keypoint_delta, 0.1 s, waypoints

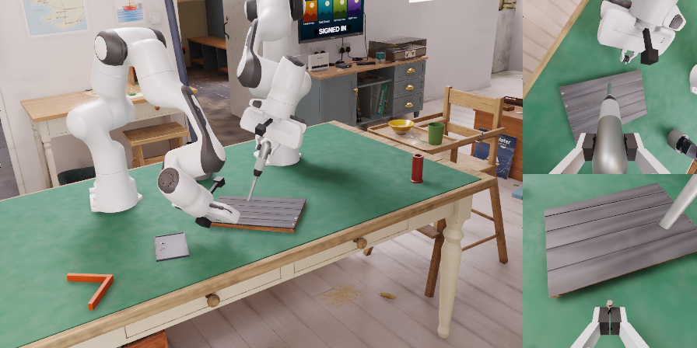R -173 734 1446, 38 72 58, 84 -1 -54, 2. L -16 538 1512, -36 93 -12, -86 -27 43, 30. Camera 797, -2 38 92, 100 5 0

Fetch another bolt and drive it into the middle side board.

R517514502522472516513474519 L500499500527509488476492513
